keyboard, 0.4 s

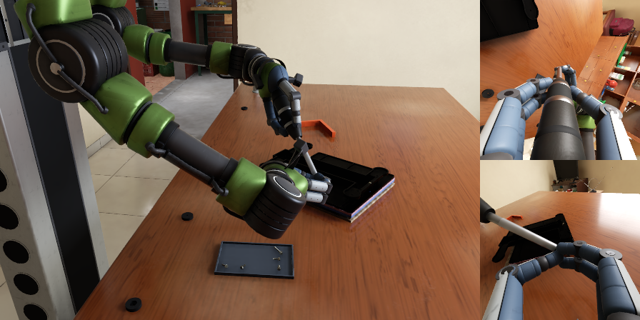R 148 381 709, 67 34 66, 66 15 -74, 0, tips 0 -4 128, 12 4 131, -12 4 131. L 104 292 787, 33 67 -67, 32 -74 -58, 20, tips 0 19 145, 12 -19 145, -12 -16 145. Base. Camera 511, -1 42 91, 100 2 0

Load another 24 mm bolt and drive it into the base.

R> d2 f4 s4 middle 0 1 1 L> x15
